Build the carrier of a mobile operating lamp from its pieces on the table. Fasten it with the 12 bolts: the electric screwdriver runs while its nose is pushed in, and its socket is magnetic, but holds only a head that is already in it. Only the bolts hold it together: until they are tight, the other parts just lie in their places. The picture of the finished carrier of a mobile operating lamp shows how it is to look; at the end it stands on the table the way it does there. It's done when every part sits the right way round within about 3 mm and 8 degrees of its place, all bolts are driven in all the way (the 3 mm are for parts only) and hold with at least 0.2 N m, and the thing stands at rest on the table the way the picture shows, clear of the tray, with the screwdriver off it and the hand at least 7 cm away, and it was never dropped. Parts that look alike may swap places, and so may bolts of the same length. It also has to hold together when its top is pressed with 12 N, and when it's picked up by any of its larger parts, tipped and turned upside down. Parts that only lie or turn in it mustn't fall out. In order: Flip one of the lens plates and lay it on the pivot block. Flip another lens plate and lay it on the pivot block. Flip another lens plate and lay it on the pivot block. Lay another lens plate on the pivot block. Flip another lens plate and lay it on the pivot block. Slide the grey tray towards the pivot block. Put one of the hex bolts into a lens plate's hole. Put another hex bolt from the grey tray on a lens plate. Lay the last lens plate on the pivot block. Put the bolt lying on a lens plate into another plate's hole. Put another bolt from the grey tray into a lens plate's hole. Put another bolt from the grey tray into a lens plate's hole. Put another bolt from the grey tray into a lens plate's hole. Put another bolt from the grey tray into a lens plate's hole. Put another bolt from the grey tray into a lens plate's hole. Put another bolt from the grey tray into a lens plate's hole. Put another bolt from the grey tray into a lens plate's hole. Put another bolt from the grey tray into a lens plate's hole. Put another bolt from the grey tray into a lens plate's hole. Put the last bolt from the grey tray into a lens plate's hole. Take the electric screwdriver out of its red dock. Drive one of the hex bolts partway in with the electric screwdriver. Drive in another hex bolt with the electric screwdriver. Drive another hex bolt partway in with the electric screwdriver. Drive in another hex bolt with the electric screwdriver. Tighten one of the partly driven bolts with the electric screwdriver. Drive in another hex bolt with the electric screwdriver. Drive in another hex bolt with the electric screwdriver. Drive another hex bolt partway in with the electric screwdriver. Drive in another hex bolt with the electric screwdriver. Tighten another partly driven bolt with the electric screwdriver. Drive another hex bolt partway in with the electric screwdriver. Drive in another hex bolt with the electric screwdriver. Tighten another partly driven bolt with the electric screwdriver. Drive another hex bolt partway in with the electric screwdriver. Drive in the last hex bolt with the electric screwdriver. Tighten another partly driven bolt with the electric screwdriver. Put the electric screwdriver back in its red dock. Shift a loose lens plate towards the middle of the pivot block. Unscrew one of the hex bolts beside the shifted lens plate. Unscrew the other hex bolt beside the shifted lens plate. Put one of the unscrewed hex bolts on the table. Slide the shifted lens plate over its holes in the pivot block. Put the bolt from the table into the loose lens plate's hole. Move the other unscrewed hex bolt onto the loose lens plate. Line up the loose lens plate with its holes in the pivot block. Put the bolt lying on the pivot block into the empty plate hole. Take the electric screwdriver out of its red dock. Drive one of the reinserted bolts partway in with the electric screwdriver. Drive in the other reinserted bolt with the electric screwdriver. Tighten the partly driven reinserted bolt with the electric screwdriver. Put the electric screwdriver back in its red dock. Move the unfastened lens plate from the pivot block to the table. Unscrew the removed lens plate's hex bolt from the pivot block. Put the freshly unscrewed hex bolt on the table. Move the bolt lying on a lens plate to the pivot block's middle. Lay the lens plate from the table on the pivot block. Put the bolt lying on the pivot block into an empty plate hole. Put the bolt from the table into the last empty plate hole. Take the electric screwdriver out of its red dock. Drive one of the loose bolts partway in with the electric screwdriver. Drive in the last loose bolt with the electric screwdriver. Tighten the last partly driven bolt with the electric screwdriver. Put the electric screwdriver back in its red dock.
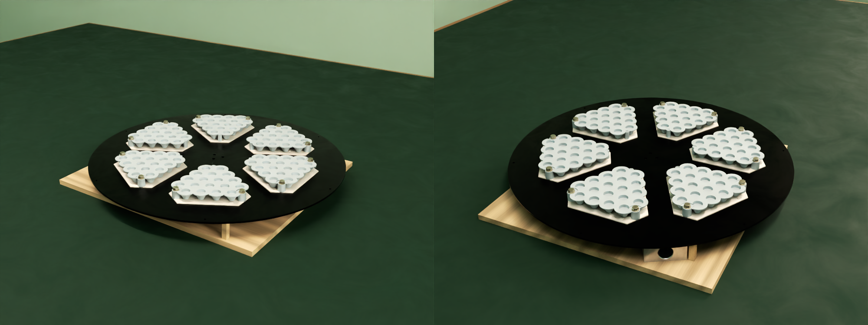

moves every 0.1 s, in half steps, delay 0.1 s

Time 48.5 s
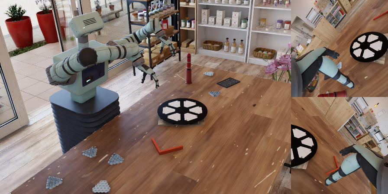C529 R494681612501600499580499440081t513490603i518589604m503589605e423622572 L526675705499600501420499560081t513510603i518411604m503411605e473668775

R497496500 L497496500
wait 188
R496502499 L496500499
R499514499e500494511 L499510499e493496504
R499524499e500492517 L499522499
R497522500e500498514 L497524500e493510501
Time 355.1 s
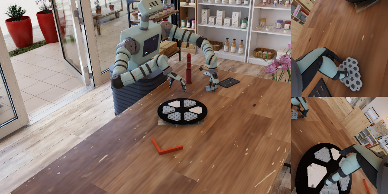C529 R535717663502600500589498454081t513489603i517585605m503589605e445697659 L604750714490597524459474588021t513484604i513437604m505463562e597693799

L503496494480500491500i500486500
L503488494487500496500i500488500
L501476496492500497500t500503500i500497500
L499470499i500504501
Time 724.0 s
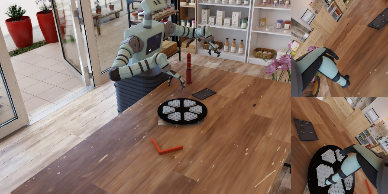C529 R531717671503600499589497454081t513489603i518587605m503589605e435687671 L621715788500600501432499573033t513493594i513431593m505464562e591695877

R459496492 L498504538t501490497i501509499
R476498496 L500506523t501489499i501512500
L500504508t501491500i501507501
Li501505500
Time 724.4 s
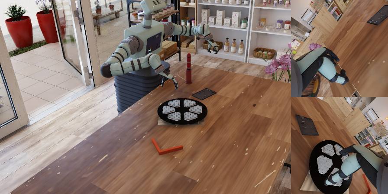C529 R523717670502600500589498454081t513489603i518587605m503589605e428684673 L621716795500600501432499573015t514481590i514443591m505464562e588695882

Lt501495500i501503500
Lt500499500i500502499
Lt500498498i501509497m500500499
Lt501489494i503515492m500500497
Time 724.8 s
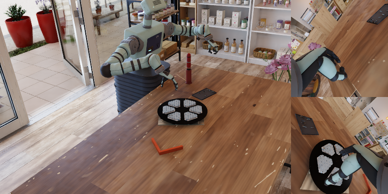C529 R523717669502600499589498454081t513489603i518587605m503589605e428684673 L621716795500600501432499573007t514475591i515447591m505464562e588695882

Lt502483490i504518488
Lt500502502i499494503m500500501
Lt500505503m500500502
Lt499506503 B497495502
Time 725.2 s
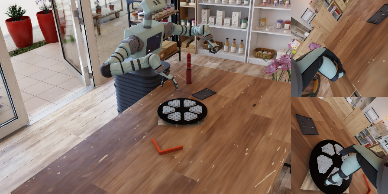C529 R523717669502600499589498454081t513489603i518587605m503589605e429684673 L621717795500600501432499573000t515469587i516455588m505464560e588695882

Lt500503502m500500501 B492487505
B487478507
B482470510
L492492497 B478462513
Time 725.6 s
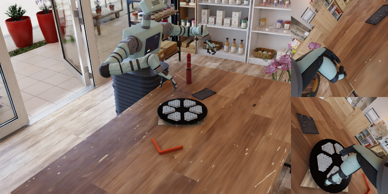C529 R518717668502600499590498456081t513489603i518587605m503589605e421683668 L614717795499600501431499572005t515473590i515448592m505464562e576695881

B475456514
B472451516
B470447518
B468444519
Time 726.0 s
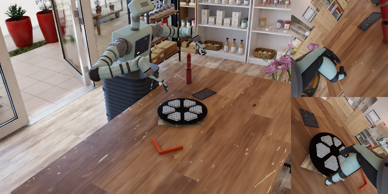C529 R503717660502600499592498460081t513489603i518587605m503589605e406683655 L592717791499600501427499569005t515474591i515448592m505464562e549695875

B467443519
B467442519
B468444519
B469447518
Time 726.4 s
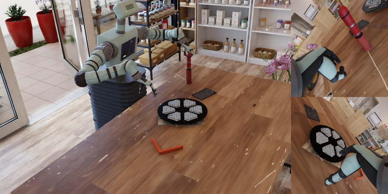C529 R484717649502600500594498466081t513489603i518587605m503589605e388684639 L565716786500600501423499564005t515474591i515448592m505464562e518695867

B472451516
B475456515
B478463513
B482470510
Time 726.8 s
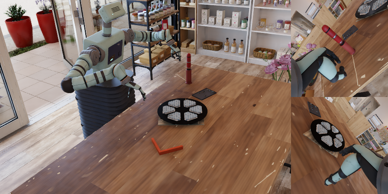C529 R469717639502600500596498470081t513489603i518587605m503589605e374684625 L543716780500600501420499560005t515474591i515448592m505464562e494695860

B487478507
B492487504
B498494501
B503494495
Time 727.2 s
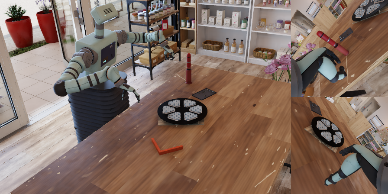C529 R463717635502600500596498472081t513489603i518587605m503589605e370684621 L534716777500600501419499559005t515474591i515448592m505464562e486695857

B507486486
B510475476
B514465468
B517457460
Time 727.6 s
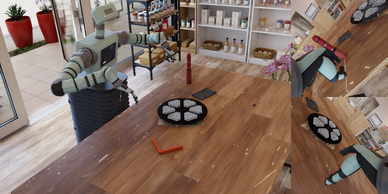C529 R457717625502600499594498467081t513489603i518587605m503589605e360684612 L536717762499600501422499563005t515474591i515448592m505464562e492695839

B519450454
B520445449
B522442446
B522440445
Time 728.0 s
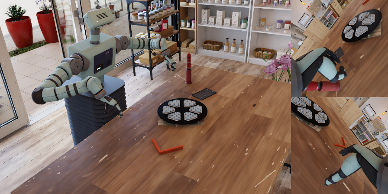C529 R433717592502600499588498453081t513489603i518587605m503589605e335684594 L532717717499600501433499574005t515474591i515448592m505464562e501695798

B522439444
B522441446
R496496501 B521445450
B518451454
